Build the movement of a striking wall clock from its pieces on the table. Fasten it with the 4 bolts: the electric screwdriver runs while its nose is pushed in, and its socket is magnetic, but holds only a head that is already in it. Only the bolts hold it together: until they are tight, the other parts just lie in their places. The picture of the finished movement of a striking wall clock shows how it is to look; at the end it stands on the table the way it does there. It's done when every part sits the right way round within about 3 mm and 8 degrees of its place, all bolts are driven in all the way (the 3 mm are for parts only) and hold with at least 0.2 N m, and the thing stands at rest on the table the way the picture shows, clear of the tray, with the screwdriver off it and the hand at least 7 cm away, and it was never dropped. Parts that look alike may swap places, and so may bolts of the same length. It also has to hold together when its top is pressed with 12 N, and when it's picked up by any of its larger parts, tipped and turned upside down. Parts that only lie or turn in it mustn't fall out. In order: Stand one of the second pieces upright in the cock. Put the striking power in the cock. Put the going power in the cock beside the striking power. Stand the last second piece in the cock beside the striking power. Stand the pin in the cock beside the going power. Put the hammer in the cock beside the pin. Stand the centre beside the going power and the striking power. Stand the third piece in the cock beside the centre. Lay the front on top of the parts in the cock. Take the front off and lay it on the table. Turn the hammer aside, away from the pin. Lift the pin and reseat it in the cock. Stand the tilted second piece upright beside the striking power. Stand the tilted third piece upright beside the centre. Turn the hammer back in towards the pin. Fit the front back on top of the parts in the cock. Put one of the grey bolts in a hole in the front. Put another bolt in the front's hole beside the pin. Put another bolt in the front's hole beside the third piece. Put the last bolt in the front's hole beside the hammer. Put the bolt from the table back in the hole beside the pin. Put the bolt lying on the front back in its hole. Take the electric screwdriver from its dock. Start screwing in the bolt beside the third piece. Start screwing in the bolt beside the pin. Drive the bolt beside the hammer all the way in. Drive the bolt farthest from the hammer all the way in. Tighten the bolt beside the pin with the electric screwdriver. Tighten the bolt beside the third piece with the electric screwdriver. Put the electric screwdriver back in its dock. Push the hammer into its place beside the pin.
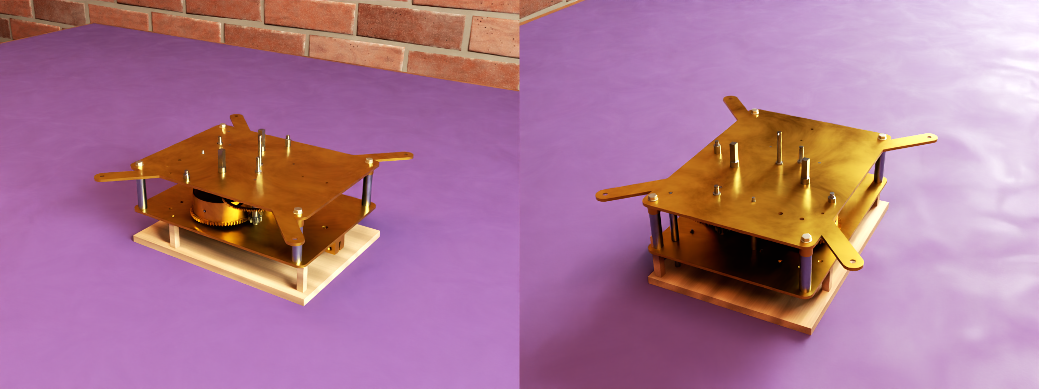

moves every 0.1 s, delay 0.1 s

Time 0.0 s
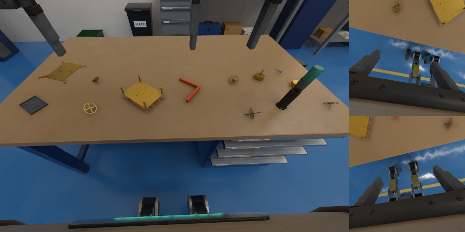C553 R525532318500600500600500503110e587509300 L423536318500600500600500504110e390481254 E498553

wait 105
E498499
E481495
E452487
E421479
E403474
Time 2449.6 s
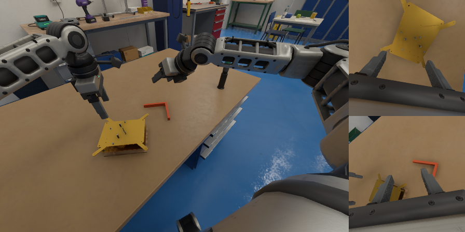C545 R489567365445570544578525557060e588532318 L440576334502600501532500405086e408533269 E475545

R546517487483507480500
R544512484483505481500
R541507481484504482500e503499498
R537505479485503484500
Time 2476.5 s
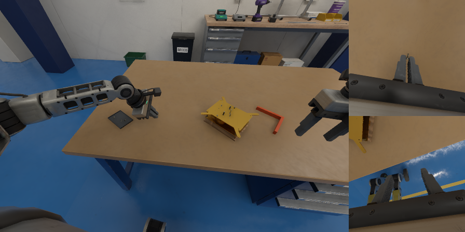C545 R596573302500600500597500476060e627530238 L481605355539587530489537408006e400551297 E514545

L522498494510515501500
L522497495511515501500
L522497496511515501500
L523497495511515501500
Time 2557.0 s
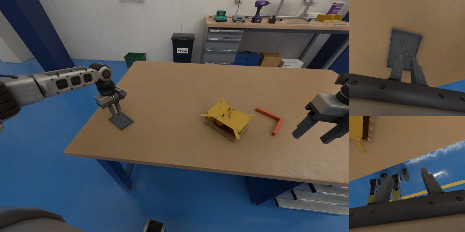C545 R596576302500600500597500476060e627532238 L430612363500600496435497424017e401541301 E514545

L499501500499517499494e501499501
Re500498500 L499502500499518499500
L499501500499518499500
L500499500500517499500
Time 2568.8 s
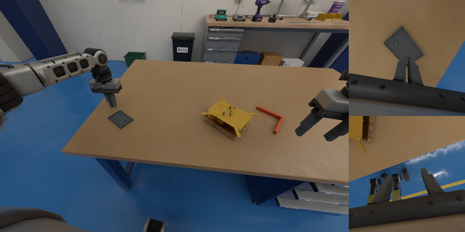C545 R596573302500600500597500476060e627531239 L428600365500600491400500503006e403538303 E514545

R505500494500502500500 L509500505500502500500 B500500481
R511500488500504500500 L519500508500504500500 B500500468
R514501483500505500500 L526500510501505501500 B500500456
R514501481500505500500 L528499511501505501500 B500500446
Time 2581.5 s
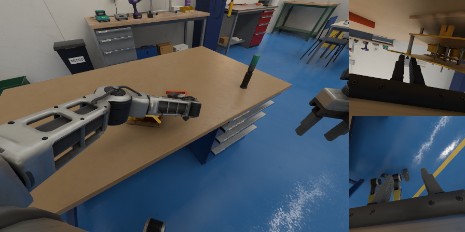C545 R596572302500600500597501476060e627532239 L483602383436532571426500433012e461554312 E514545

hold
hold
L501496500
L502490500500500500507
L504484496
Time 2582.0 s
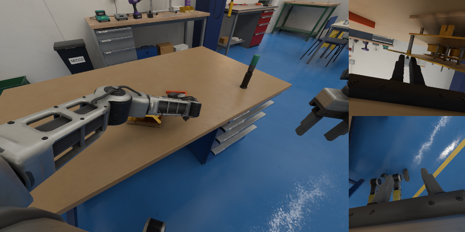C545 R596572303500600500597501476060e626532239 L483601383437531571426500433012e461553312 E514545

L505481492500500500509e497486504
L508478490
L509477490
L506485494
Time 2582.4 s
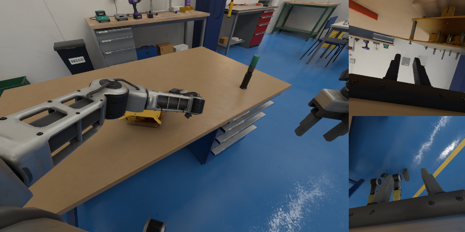C545 R596573303500600500597501476060e627532239 L486594380437531571425500433028e459549314 E514545

hold
L500499500
hold
L500500500
hold
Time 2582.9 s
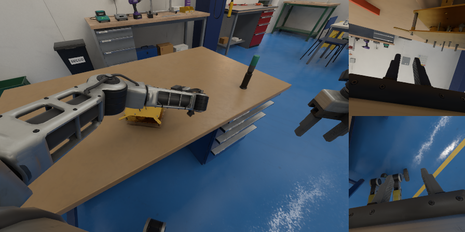C545 R596573302500600500597501476060e627532239 L487590378437532571426500433028e459547315 E514545

hold
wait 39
L500494500
L500484499
L500478499
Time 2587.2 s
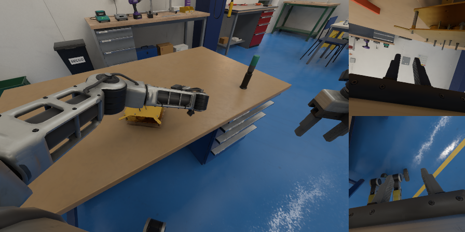C545 R596573302500600500597501476060e627532239 L487588378437531571426500433028e459546315 E514545

L501477500
L501484500
L500493500
hold
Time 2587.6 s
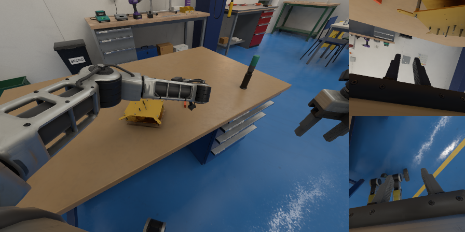C545 R596573303500600500597501476060e627532239 L487580378437532571426500433028e457542316 E514545

hold
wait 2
B499500502
R498500503500499500500 L495500499500499500500 B497500511
R492500509500497500500 L486500498500497500500 B494500525
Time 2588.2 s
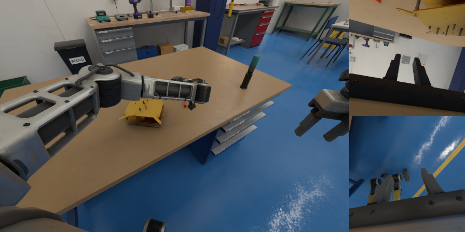C545 R596573303499600500597501476060e627532238 L487580378437531571426500433028e457542316 E514545

R485499515500496500500 L474500498500496500500 B490500540
R481499518500495500500 L467501497500495500500 B486499552
R481500518500494500500 L467500496500494500500 B484499562
R484500515500495500500 L473499496500495500500 B482499568
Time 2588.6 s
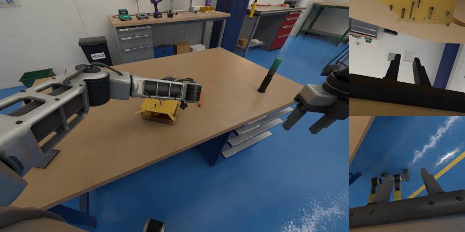C545 R589573309499600500598501483060e625532244 L476580377432531566430500428028e452541319 E514545

R488500512500496500500 L479500497500496500500 B482499571
R492500507 L486500497500497500500 B482499571
B483499567
R502500498 L504500501500500500500 B484499560
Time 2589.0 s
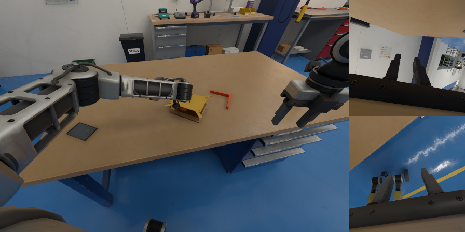C545 R585573314499600500599501488060e622533250 L468580375429532563434500425028e446541319 E514545

R508500493501502500500 L512499502500502500500 B487499550
R512500489501503500500 L520499503500503500500 B490499538
R516500486500505500500 L527500504500504500500 B494500524
R518500483500506500500 L531500504500506501500 B498500510
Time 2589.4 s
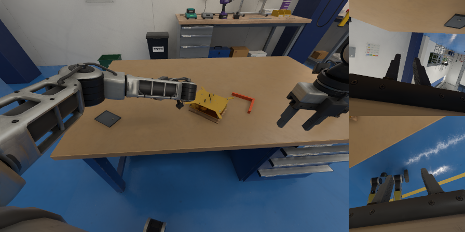C545 R588573310499600501599501484060e623533249 L474580377431532565432500427028e447542318 E514545

R518501482500506500500 L532500504500506500500
R515501485500504500500 L527500502500505500500
R509500490500502500500 L517500501
R503499495499501500500 L506500501
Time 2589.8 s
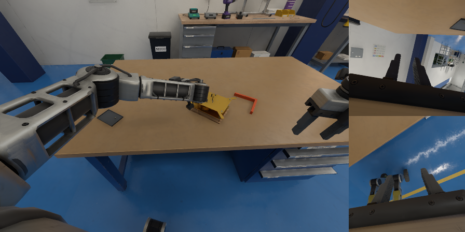C545 R595573303500600501597501477060e626533240 L486580378436532570426500433028e455542316 E514545

R500500499 L501500501500501500500
hold
R500500500
R501500499 L501500500e502496501
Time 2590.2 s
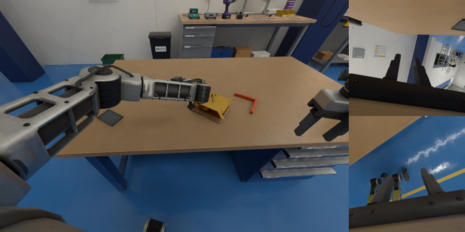C545 R595573303500600500597500476060e626533239 L487580378437532571425500433028e457542316 E514545

Re501498498
R500500500 L500500500
hold
L497501500500499498500
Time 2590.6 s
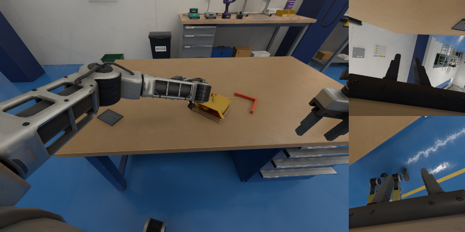C545 R596572303500600500597500476060e627531239 L487579378437531571426500433028e457541316 E514545

L494503499502498493500
L489506498503496488503
L486507498504495485500
L485508498504494484495
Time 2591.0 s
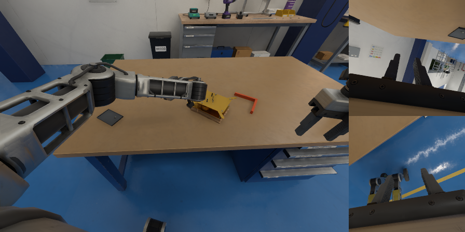C545 R596572303500600500597500476060e626531239 L484581377438537569429511430031e453541317 E514545

L485509498504493483500
L485509498504493483500
L484508498504492484500
L484507498503492484500
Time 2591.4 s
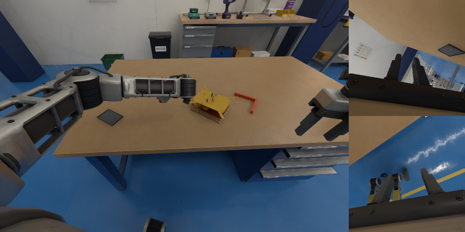C545 R596572303500600500597500476060e626532239 L477585376442548566442533425025e444544316 E514545

L484507498503492484500
L484507498503491485503
L484507498503490485500
L484507497503490485494
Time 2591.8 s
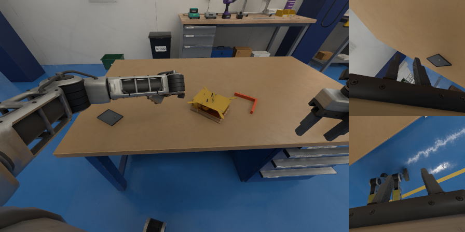C545 R596572303500600500597500476060e626532239 L470588375447558561462548421028e434547315 E514545

L485508497503490485500
L485508498502490485493
L485508498502490485500
L485508498502489486500
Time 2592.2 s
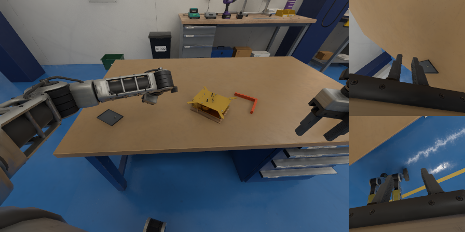C545 R596572303500600500597500476060e626532239 L463591374452568556487557419021e426549312 E514545

L486508497501488486500
L485508497501488486500
L485509497501488486500
L485508498501488487503
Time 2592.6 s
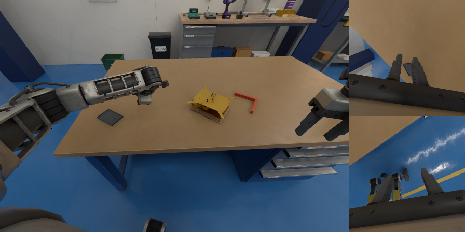C545 R596572303500600500597500476060e626531239 L457595373458576549514559421021e419552309 E514545

L486507497501487487500
L487506497500487487494
L486506497500487487500
L485507498500487488500
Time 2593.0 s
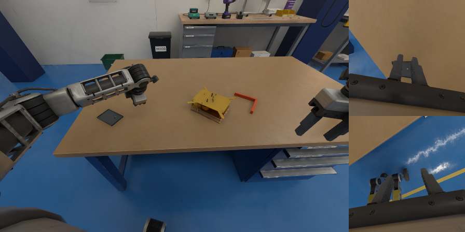C545 R596572303500600500597500476060e626532239 L451598372465584543541554427018e413554305 E514545

L485507498499486488500
L485507498499486488500
L485506498499486489500
L485506497498486489503
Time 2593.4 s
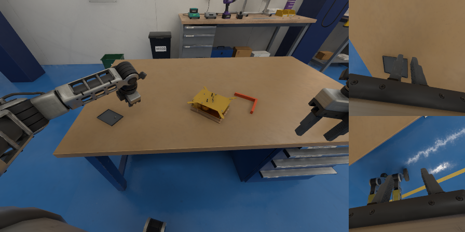C545 R596572303500600500597500476060e626531239 L444601371473590535564544437018e408555301 E514545

L484505496498485489500
L484505496498485490497
L484506496497485490500
L484506497497485490500
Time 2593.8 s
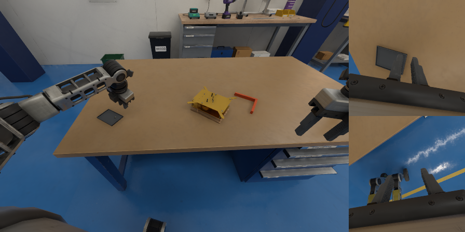C545 R596572303500600500597500476060e626531239 L437603369481594527583531453015e404555298 E514545

L484505497497485491500
L485505497497484491500
L486506498496484491500
L485507498496485492500
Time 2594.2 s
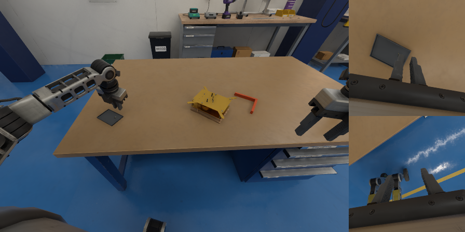C545 R596572303500600500597500476060e626531239 L431605368489598519595516474015e401556295 E514545

L485506497496485492503
L486506496495485493497
L488506497495487494500
L491505498497490496500
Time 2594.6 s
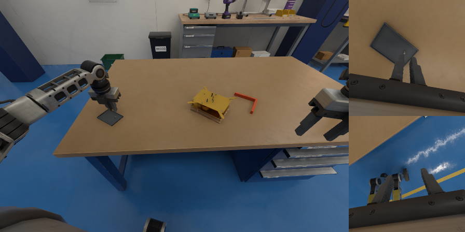C545 R596572303500600500597500476060e626531239 L424608367497599511600503495012e399556294 E514545

L495502499499495498500
hold
hold
hold
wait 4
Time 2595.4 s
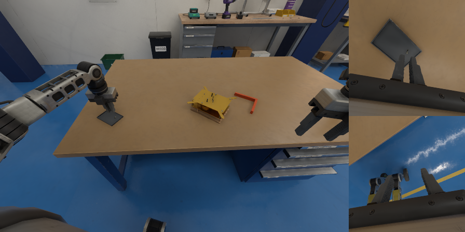C545 R596572303500600500597500476060e626531239 L423609366499600509600500502012e399557293 E514545

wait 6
L500501500
L501510498e499499499
L501521496500501500500
L500523496
L501521497500501500500
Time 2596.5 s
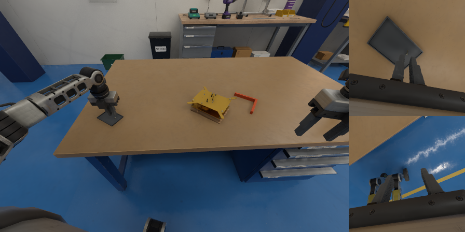C545 R596573303500600500597500476060e626532239 L423615365499600509600500501012e399557293 E514545

L501515499
L500511500
L499505501
hold
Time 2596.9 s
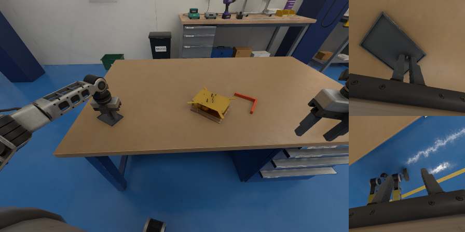C545 R596573303500600500597500476060e626532239 L423621365500600509600500500012e400560292 E514545

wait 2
L500500500
hold
L500501500
L500502499
L500503499
hold
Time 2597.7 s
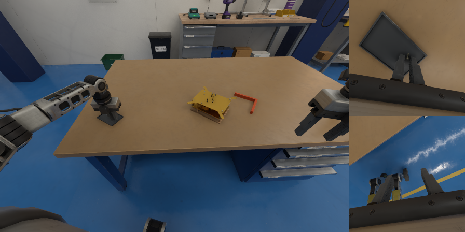C545 R596573303500600500597500476060e626532239 L423622365500600509600500500012e400560292 E514545

L500502500499500500488
hold
hold
hold
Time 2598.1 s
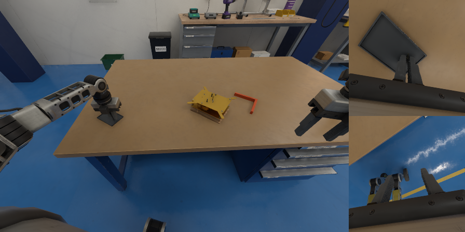C545 R596573303500600500597500476060e626532239 L423622365500600508600500500006e400560292 E514545

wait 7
L500498500
L500493500
L500486500
L500481500
L500480500
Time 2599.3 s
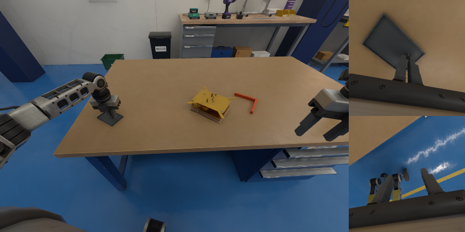C545 R596573303500600500597500476060e626532239 L423618365500600508600500500006e400559292 E514545

L500480500
L500486500
L500494500
hold
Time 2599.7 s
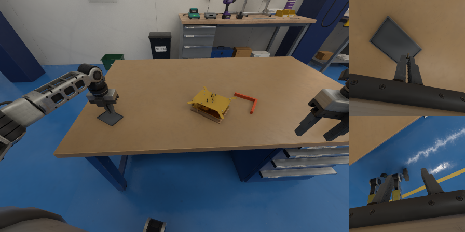C545 R596573303500600500597500476060e626532239 L423611365500600508600500500006e398556293 E514545

hold
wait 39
R501500499 L501500501 B501500495
R504500496500501500500 L507500504500502500500 B504500485
R508500491500503500500 L515500507500503500500 B506500477
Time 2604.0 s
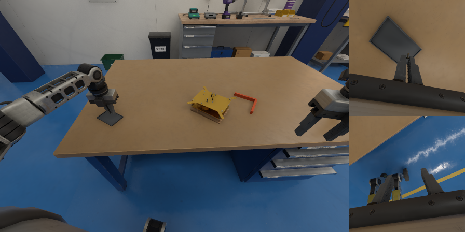C545 R596573302500600500597500476060e627532239 L423611365500600508600500500006e399556293 E514545

R509501491500503500500 L515500507500503500500 B505500481
R502500497 L504500502500501500500 B505500489
R496499502500499500500 L495500497501499500500 B512500486
R500500500500500500500 L500500501501500500500 B525499473
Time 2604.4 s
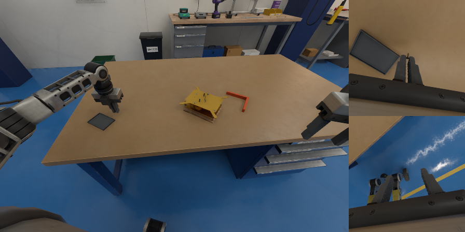C545 R598573300500600500596500473060e627532235 L427610367500600508600500497006e401557295 E514545

R509501492500503500500 L516501509499503500500 B539498457
R515502484500505500500 L527501513499505500500 B550498445
R514501482499505501500 L528500513500505501500 B556497437
R510500485499505501500 L522500510500504501500 B560496433
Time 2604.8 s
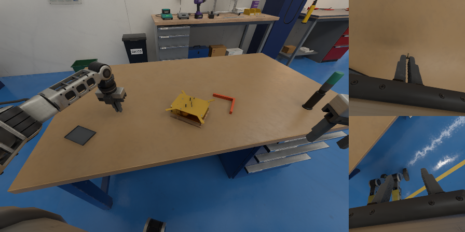C545 R601573296500600501595500470060e628531231 L433611370501600508600500493006e405558298 E514545

R507500489 L516500507500503500500 B560496433
R503501495500501500500 B556497437
R498500501 L496499498 B548498446
R495499507500498499500 L488499494501498500500 B537498457
